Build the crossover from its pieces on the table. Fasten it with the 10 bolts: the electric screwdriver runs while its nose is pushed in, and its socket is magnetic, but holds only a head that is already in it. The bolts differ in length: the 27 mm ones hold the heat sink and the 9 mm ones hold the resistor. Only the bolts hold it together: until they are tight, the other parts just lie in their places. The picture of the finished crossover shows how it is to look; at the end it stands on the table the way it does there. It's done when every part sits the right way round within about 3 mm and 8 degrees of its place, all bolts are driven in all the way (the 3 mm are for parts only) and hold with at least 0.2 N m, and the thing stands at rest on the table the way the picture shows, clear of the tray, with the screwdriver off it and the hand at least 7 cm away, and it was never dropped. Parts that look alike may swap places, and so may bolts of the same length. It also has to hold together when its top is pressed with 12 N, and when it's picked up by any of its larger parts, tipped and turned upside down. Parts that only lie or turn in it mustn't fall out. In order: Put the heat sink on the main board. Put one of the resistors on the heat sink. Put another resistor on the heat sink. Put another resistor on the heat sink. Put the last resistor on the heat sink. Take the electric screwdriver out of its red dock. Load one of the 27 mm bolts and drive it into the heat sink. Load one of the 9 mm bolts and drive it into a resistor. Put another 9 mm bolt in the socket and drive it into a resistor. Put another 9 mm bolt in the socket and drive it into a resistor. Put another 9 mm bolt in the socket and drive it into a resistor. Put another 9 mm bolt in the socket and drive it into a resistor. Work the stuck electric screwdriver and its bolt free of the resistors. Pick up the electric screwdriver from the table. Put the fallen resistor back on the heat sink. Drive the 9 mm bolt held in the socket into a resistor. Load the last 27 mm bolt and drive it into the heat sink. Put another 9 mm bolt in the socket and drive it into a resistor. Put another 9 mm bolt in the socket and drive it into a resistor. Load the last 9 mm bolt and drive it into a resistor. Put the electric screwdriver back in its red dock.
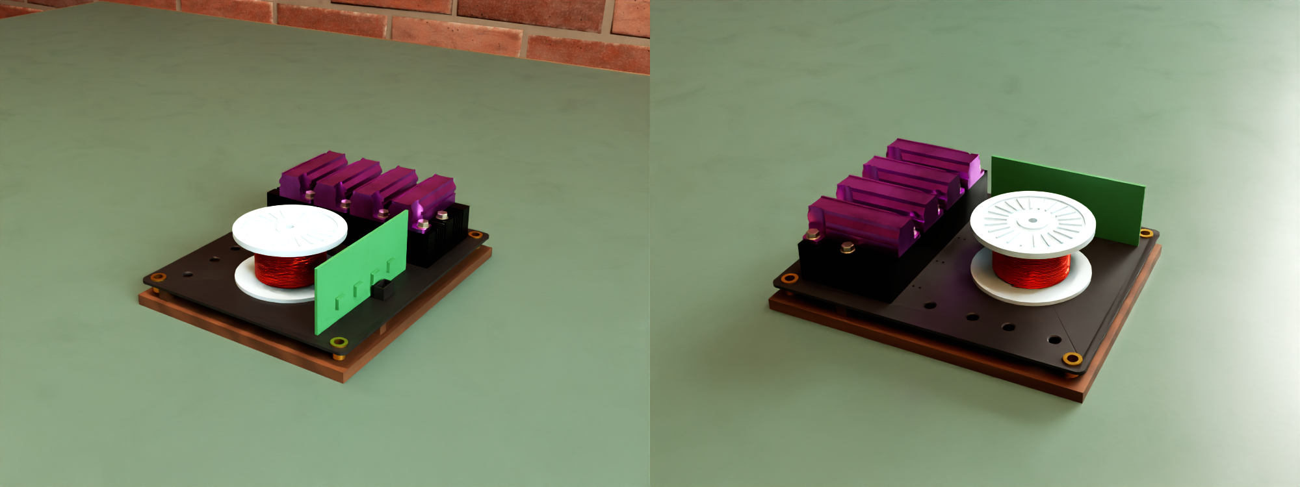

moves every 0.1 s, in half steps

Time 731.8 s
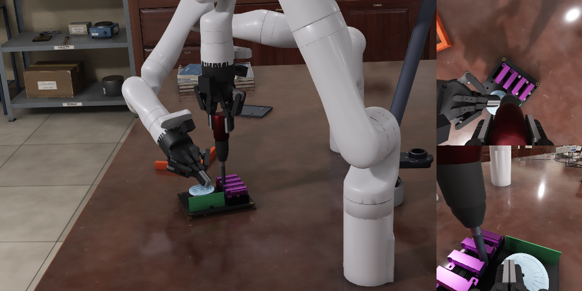C522 R480676644552548430420499440000e479596752 L492642644499600502578502438038e522525580

hold
hold
hold
hold
L509498503499500504500
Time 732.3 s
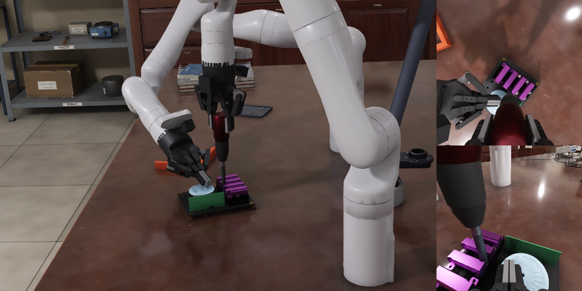C522 R480676644552548430420499440000e479596752 L492642644498600502578503438038e522525580

hold
hold
hold
hold
hold
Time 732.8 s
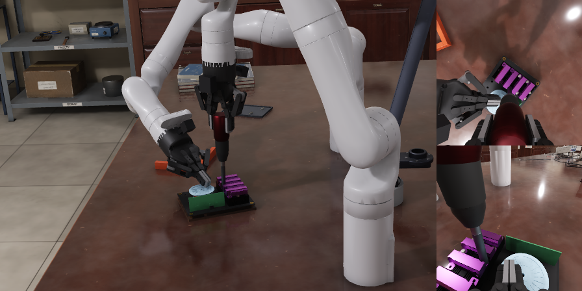C522 R480676644552548430420499440000e479596752 L492642644498600501578503438038e523525580

hold
hold
hold
hold
hold
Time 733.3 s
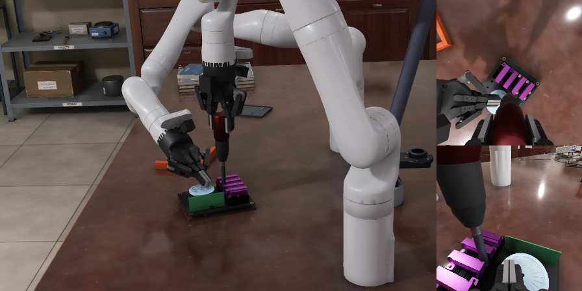C522 R480676644552548430420499440000e479596752 L492642644497600501578503438038e523525580

hold
hold
hold
hold
hold
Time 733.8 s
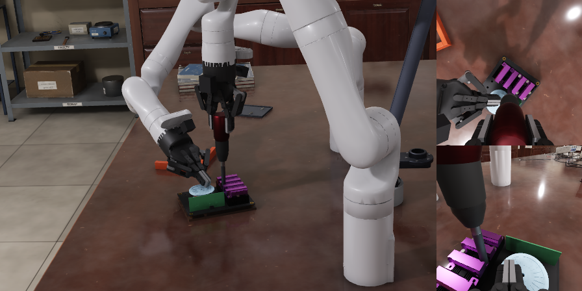C522 R480676644552548430420499440000e479596752 L492642644497600501578503438038e523525580

hold
hold
L511500504499502506500
L513500504
L513500504499502508500
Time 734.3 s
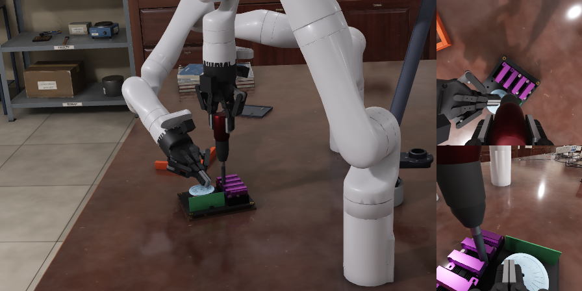C522 R480676644552548430420499440000e479596752 L492642644497600501578503438038e523525580

L513500504
L513500504
hold
L513500504499500506500
hold
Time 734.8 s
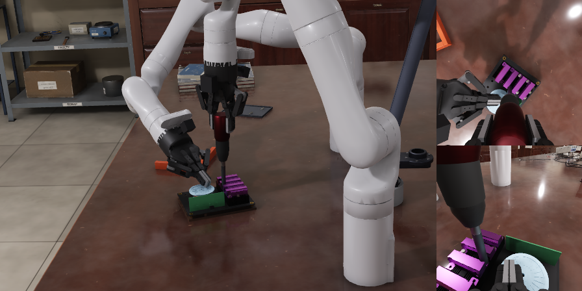C522 R480676644552548430420499440000e479596752 L492642644496600501578504438038e524524580

hold
hold
hold
hold
hold
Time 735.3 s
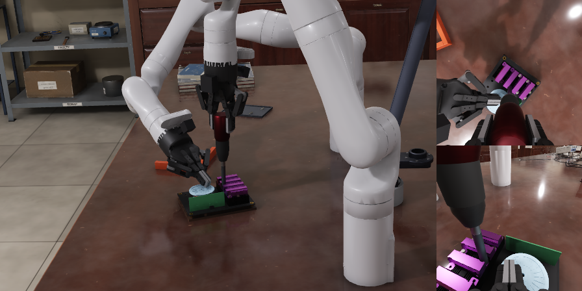C522 R480676644552548430420499440000e479596752 L492642644496600501579504438038e524524580

R500536502
hold
hold
hold
hold
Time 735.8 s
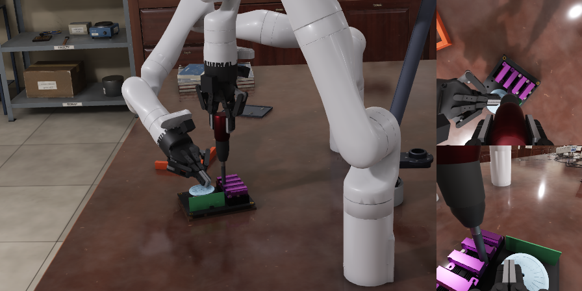C522 R480676644553548430420499440000e479596752 L492642644496600501579504438038e524524580

hold
hold
hold
hold
hold
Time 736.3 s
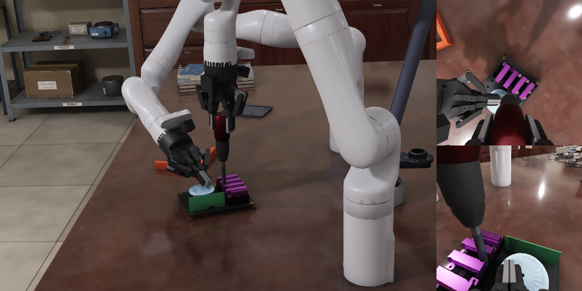C522 R480676644553548430420499440000e479596752 L492642644496600501579504438038e524524580

hold
hold
hold
hold
hold
